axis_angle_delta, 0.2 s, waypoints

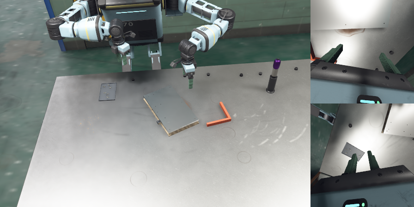R 411 -59 225, 0 0 -100, 70 71 0, 32. L 480 289 122, 0 -1 -100, -98 -18 0, 110. Base. Camera 1808 178 1287, -70 -4 -71, 2 100 -8

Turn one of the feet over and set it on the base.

right position: -2.5 0.8 -3.9; rotation: 0.00 0.00 -1.00 13.3
left position: 0.0 -0.1 -0.1
